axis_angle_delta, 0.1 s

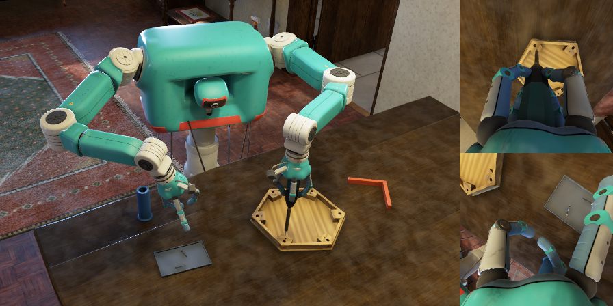R 474 -164 146, 1 42 -91, -17 -89 -42, 11, tips 0 -12 111, 96 0 108, 0 12 111, -96 0 108. L 560 117 206, 0 2 -100, -40 -91 -1, 26, tips 0 20 121, 19 0 122, 0 -20 122, -20 0 122. Base. Camera 1527 -386 1104, -77 25 -58, 28 96 4

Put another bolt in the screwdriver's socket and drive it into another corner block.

right position: 0.8 -0.3 -0.2; rotation: -0.15 0.37 -0.92 22.9; gripper: 1.2; thumb: 0.0 0.0 0.0; index: 0.0 0.0 0.0; middle: 0.0 0.0 0.0; ring: 0.0 0.0 0.0
left position: 0.0 0.0 0.1; gripper: 1.1; thumb: 0.0 -2.8 -1.9; index: -4.0 -0.4 -3.5; middle: 0.0 4.2 -3.5; ring: 4.1 -0.4 -3.5
base: 0.0 0.0 0.0
